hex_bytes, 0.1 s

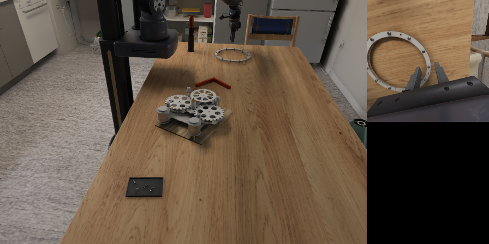R 334 596 1831, 0 100 -1, 1 1 100, 36. Base. Camera 1439, 0 57 82, 100 -1 0

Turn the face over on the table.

8027FF81180A807803AC5800800800
